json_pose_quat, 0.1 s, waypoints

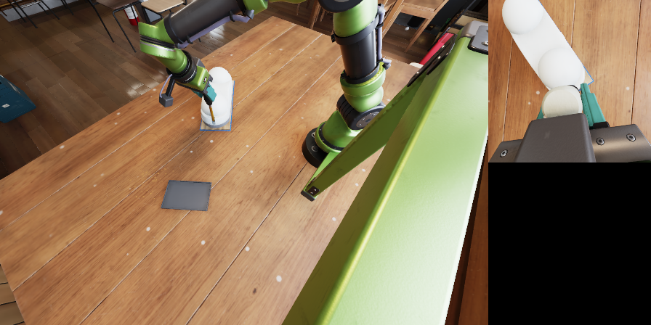R 398 189 169, 12 -45 -88, -97 -25 0, 34. Camera 21 451 527, 30 -36 -88, -77 -64 0
{"arm": {"position": [0.398, 0.189, 0.169], "rotation": [0.147, 0.768, -0.594, 0.191], "gripper": 0.034}}

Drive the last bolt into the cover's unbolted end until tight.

{"arm": {"position": [0.398, 0.188, 0.169], "rotation": [0.145, 0.771, -0.590, 0.189], "gripper": 0.024}}
